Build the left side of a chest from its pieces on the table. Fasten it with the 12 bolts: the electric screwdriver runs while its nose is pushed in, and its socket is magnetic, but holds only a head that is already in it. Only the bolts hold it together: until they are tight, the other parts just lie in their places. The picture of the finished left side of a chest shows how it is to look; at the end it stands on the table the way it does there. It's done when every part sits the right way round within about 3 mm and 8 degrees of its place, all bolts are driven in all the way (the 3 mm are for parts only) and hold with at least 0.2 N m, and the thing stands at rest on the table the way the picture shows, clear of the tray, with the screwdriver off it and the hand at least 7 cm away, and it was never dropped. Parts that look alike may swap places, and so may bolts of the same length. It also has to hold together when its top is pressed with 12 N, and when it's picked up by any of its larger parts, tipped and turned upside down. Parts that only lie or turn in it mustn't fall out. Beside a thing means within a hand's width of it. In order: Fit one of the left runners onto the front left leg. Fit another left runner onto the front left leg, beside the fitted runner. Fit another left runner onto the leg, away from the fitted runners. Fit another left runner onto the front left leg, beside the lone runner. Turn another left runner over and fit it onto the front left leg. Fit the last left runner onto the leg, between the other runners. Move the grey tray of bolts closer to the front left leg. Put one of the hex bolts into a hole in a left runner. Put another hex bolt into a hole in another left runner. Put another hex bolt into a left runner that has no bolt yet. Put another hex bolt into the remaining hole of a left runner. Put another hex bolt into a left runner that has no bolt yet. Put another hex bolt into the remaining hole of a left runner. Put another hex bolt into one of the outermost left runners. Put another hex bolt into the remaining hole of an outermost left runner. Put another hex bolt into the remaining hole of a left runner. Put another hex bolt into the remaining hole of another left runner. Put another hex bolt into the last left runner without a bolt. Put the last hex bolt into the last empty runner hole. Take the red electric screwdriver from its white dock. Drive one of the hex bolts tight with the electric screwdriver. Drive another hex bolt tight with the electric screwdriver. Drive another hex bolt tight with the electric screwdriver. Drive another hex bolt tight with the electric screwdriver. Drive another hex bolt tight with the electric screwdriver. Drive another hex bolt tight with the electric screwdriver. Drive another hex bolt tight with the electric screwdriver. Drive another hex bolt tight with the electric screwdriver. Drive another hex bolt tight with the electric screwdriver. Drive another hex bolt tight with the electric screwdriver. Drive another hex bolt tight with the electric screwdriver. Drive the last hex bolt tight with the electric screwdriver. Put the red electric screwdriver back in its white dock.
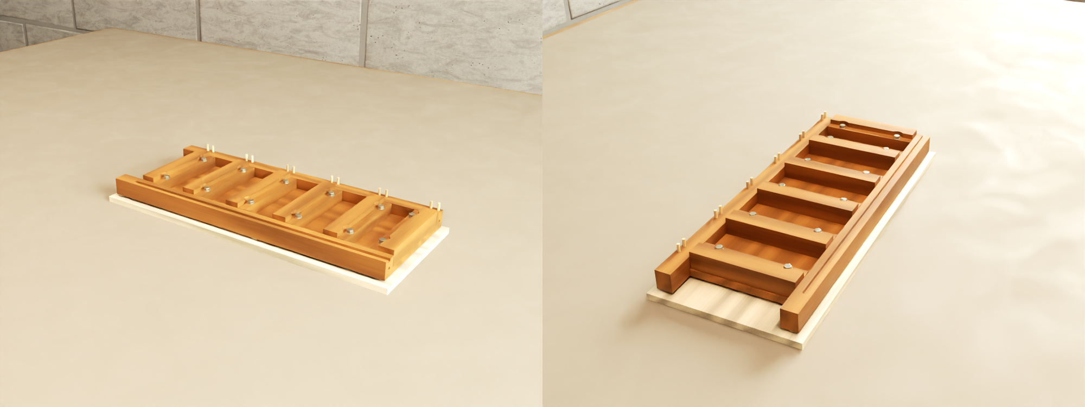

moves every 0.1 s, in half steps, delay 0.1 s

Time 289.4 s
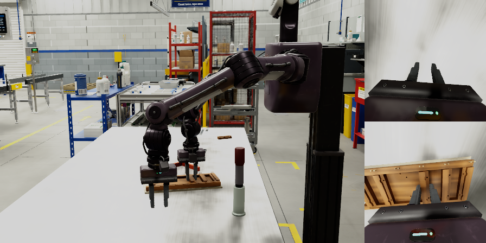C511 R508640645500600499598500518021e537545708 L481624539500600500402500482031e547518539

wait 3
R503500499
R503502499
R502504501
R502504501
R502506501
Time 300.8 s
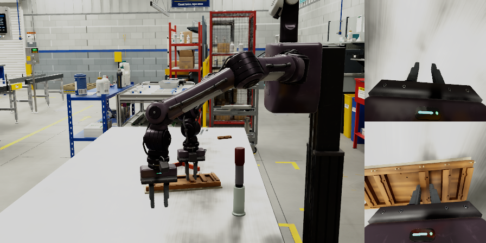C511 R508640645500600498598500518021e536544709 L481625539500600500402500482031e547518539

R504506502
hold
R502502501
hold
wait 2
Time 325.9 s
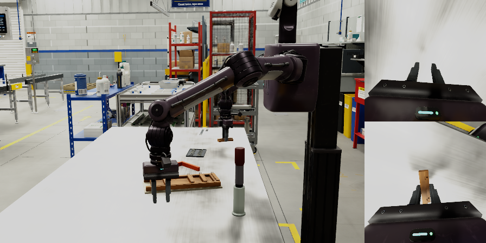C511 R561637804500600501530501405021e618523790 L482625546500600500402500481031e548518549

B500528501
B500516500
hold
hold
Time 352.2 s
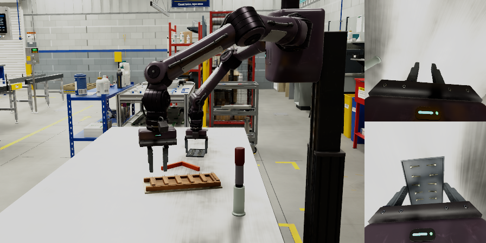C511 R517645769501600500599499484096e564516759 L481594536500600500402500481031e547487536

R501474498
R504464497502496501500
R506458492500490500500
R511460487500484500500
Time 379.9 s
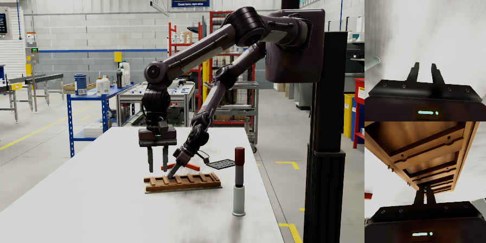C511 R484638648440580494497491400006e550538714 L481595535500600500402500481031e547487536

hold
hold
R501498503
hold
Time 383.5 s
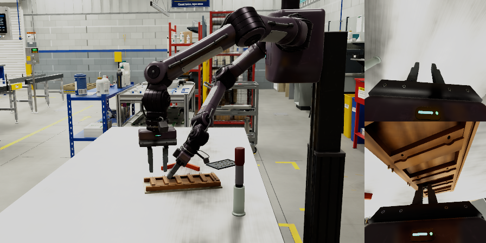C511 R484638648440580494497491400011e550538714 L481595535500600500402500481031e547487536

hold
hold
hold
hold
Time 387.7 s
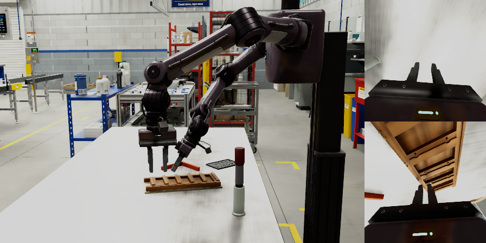C511 R489632654450586488490481402011e551536725 L481594535500600500402500481031e547487536

R566498570468518460500
R570502576467520457500e543490572
R571504579470520456500
R571504577472518453500
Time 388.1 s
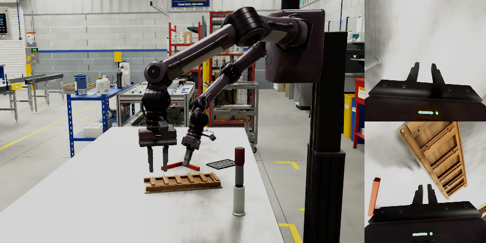C511 R504632669474593472469465412011e561534743 L481594536500600500402500481031e547487536

R572504575473518451500
R572504575474520452500
R574506576475520450500e519488525
R574506576478518449500
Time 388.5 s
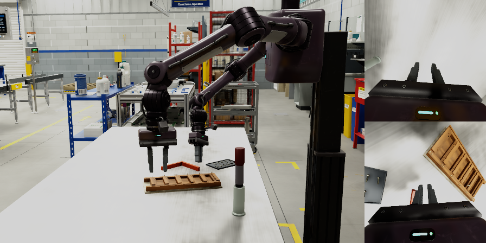C511 R517632684498591458446463424011e570532754 L481595535500600500402500481031e547487536

R571506579481516448500
R571510577482514447500
R566512570484514450500
R561512563487512454500
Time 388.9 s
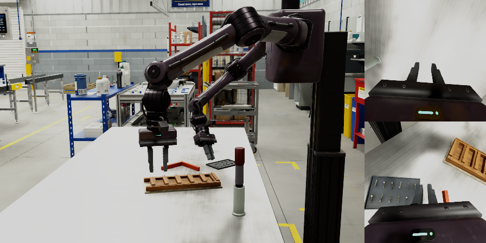C511 R535635703528575441423481439011e571531755 L481594536500600500402500481031e547487536

R552512554488510461500e446514438
R540510542493508470500
R525506530496504480500e457514437
R515504514498502490500
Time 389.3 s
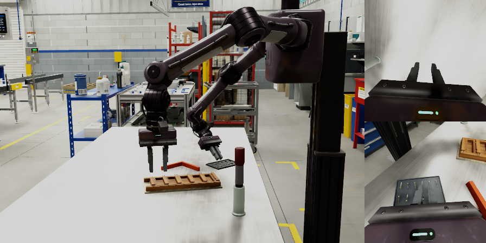C511 R545637714542561432416498446011e562534744 L481594536500600500402500481031e547487536

R510502507
hold
hold
hold
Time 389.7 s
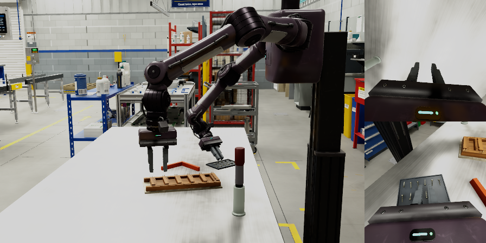C511 R546638715543559432415500447011e559536740 L481594536500600500402500481031e547487536

hold
hold
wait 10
R507500495
R512504488498502499500
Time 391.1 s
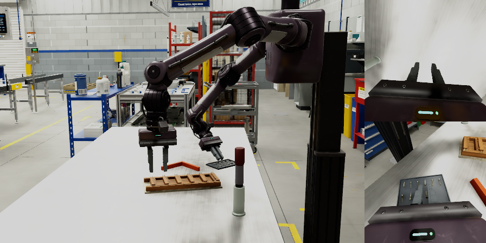C511 R546638715543559432416500446011e559536740 L481594536500600500402500481031e547487536

R518506482e509500509
R519508474500502500500
R519512478500502500500
R513514486
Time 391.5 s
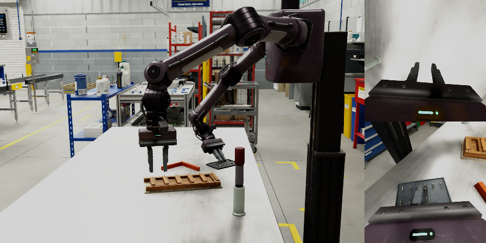C511 R549640711543559431415500448011e562536743 L481594536500600500402500481031e547487536

R506510492
R504508497
hold
R504502500500500500489
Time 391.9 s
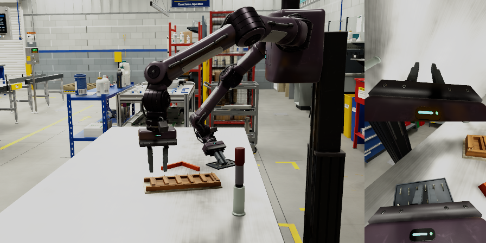C511 R550643709543558431415500448011e562538740 L481594535500600500402500481031e547487536

hold
hold
hold
R505502503502500501500
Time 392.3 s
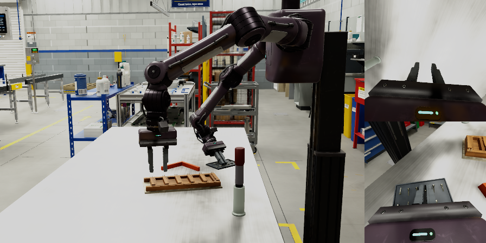C511 R550643709542558430414500448007e562538740 L481594535500600500402500481031e547487536

hold
hold
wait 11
R504500502
R504496502
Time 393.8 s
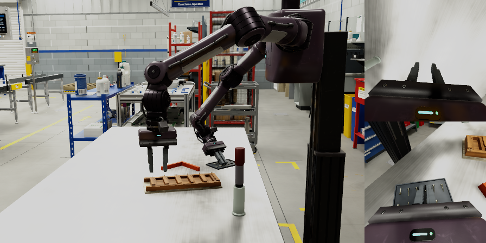C511 R550643709542558430414500448006e562538740 L481594535500600500402500481031e547487536

R504492502
R503484499501500503500
R498480490501498507500
R490476480504496515500
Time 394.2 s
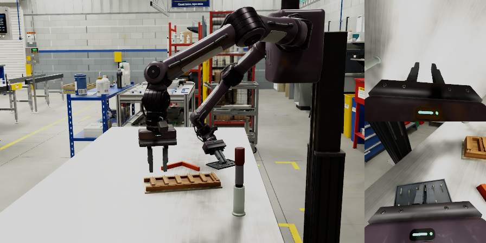C511 R550641709541560431415499448006e564537744 L481594536500600500402500481031e547487536

R477476464508492524500
R465478454510488534500
R453480441513484542500
R441482433517482548500e503480517
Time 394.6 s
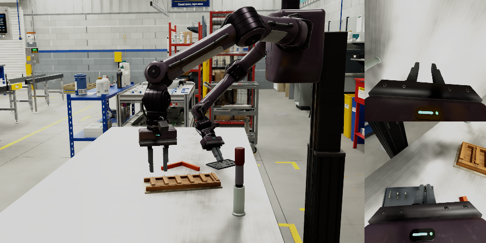C511 R545637702535570437419488442006e571532755 L481594536500600500402500481031e547487536

R435484428519480552500
R435486428521478553500
R437488429524478552500
R438490432527476549500
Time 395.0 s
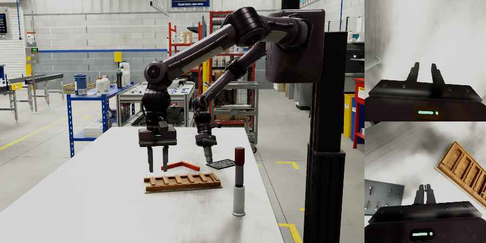C511 R528633684510589455441469425006e570529756 L481594535500600500402500481031e547487536

R438492432528474547500
R438492432531474546500e447508441
R438492430532474544500
R435492428534474543500
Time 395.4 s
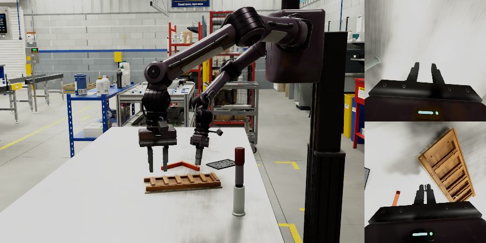C511 R516632671487596473465471411006e561531747 L481594535500600500402500481031e547487536

R439496433534476539500
R449500444533480534500e456504407
R459504456527484527500
R470506465521486521500
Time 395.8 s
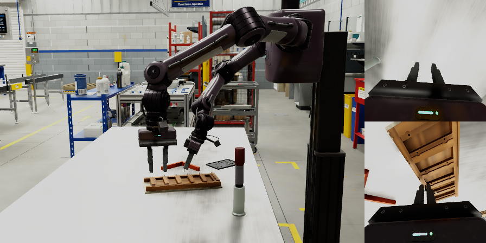C511 R501631654460592495490491401006e550533728 L481595535500600500402500481031e547487536

R482508478514490513500
R491508491505496507500
hold
R502502501502500501500
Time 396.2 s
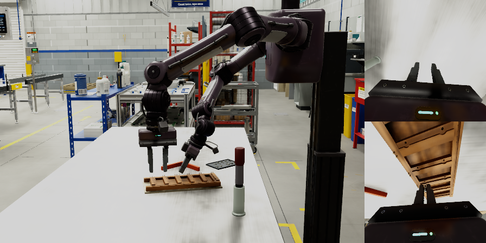C511 R496633650452588500497499400006e547534718 L481595535500600500402500481031e547487536

hold
hold
hold
hold
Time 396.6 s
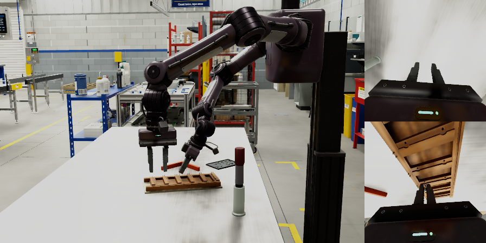C511 R496633650452588501497500400006e547534717 L481594535500600500402500481031e547487536

R503498504
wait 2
R502498501
R502500501
R504502502
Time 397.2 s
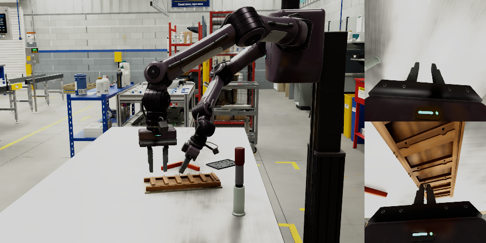C511 R497633650452588501497500400006e547534717 L481594535500600500402500481031e547487536

R503504504
R503508504
R504508502
R504508502
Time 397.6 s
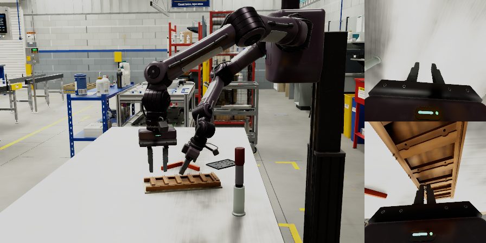C511 R497635650453588501497500400006e548535717 L481594535500600500402500481031e547487536

R501506503
hold
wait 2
R502500501
hold
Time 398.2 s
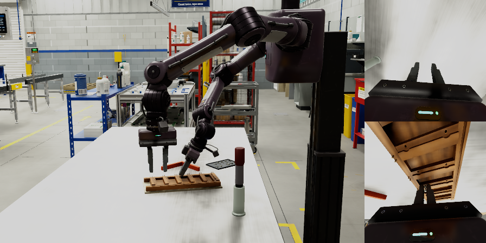C511 R497636650452588501497500400006e548535716 L481595535500600500402500481031e547487536

R503500499
R504500502
hold
hold
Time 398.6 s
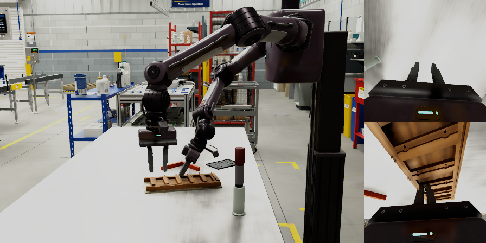C511 R497636650452588501497500400006e548535716 L481595535500600500402500481031e547487536

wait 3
R501500503
R501502503
R504506502
R504506500
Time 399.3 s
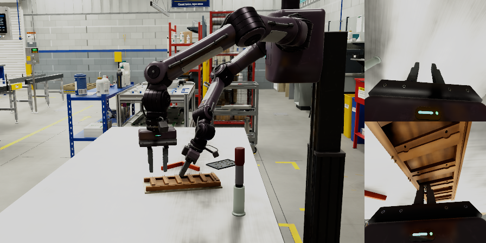C511 R497637650452588501497500400006e548535716 L481595535500600500402500481031e547487536

R503504499500500500514
R502502501500500500505
hold
hold
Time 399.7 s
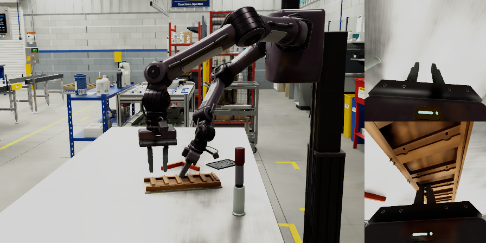C511 R497638650452588501497500400006e548536715 L481595535500600500402500481031e547487536

hold
hold
hold
hold
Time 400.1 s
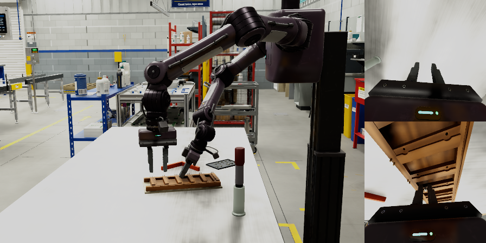C511 R497638650452588501497500400011e548536715 L481595535500600500402500481031e547487536

hold
hold
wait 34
R502496501
R501492503
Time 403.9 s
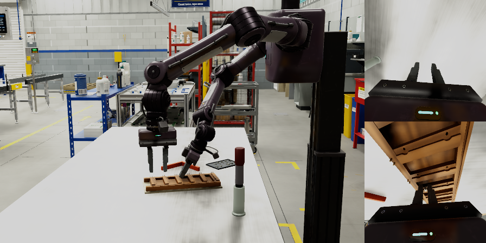C511 R497638650452588501497500400011e548536715 L481595535500600500402500481031e547487536

R501486503
R505482504498500499500e493490505
R508480511495502497500
R512482521492506494500
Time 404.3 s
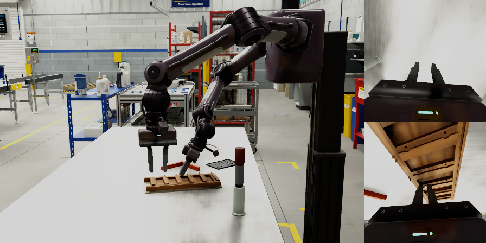C511 R497636650453588501497499400011e548535717 L481595535500600500402500481031e547487536

R521484535488508488500
R529488550483512480500
R535492566477518473500e526490575
R543496577473520469500
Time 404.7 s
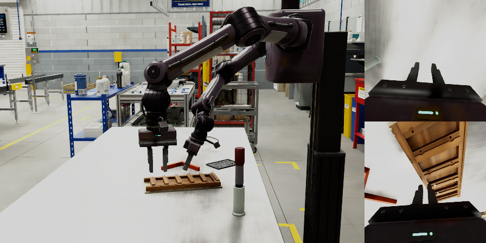C511 R501632657461592495490490401011e550533728 L481595535500600500402500481031e547487536

R549498582472522466500
R550500584473522464500e541484571
R547500585474524463500
R548502584475524461500
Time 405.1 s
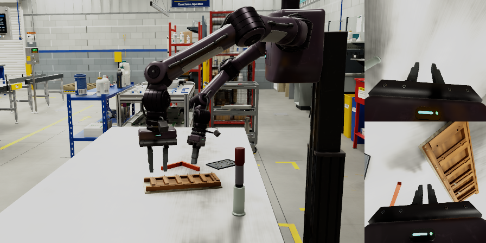C511 R512632677486596478466474409011e560530746 L481594536500600500402500481031e547487536

R550506584478524458500
R549506582478522458500
R550504584480522459500e514488518
R547502585483522458500
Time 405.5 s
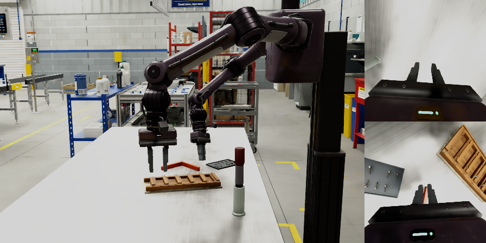C511 R523633695510592461442474423011e568528756 L481594535500600500402500481031e547487536

R546506585483520456500
R546512580484518455500
R545512573487516458500
R541512562491514464500e449518444
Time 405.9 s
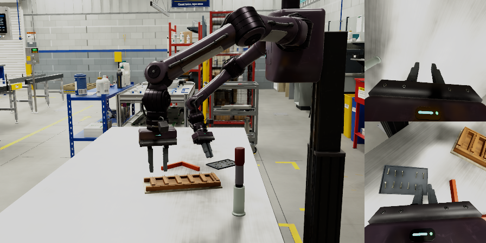C511 R534635714532579447424487436011e567528755 L481594536500600500402500481031e547487536

R534512548493512472500
R521508535495508482500e455520432
R515506520498504490500
R506502510500502496500
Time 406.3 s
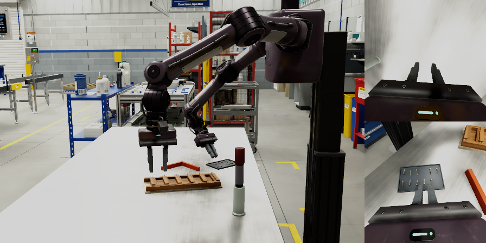C511 R539638723541569440418498442011e558532743 L481594536500600500402500481031e547487536

hold
hold
R504498500
hold
hold
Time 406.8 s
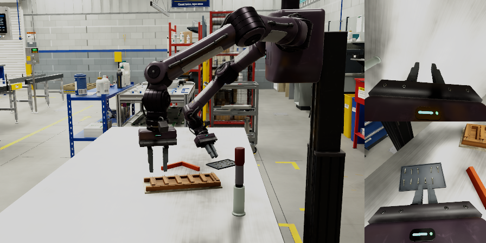C511 R540638724542568440418500443011e557533739 L481594536500600500402500481031e547487536

hold
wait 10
R506498496
R512500490e501498507
R515504483e507496517
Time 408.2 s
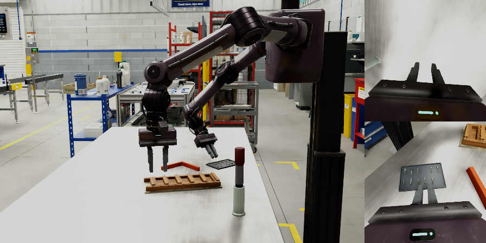C511 R540638724542569440418500443011e557533739 L481594536500600500402500481031e547487536

R521508475500502500500
R523512471
R517512479
R510512489
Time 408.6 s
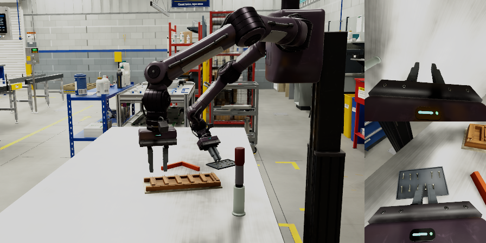C511 R544641719541568440417500444011e560533744 L481594536500600500402500481031e547487536

R506510496
R505506498
R503500499
hold
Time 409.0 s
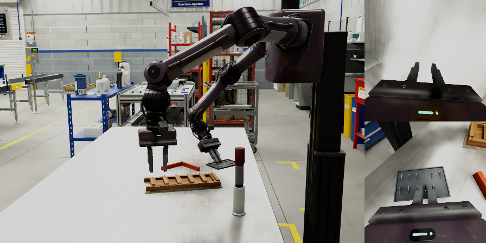C511 R544643717541568440417500444011e560535743 L481594535500600500402500481031e547487536

R504500500500500500489
hold
hold
hold
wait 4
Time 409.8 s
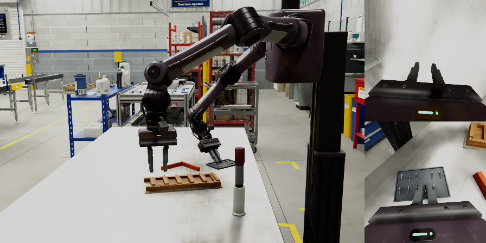C511 R544643717541568440417500444011e560535742 L481594535500600500402500481031e547487536

hold
hold
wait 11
R504498502
R502496501
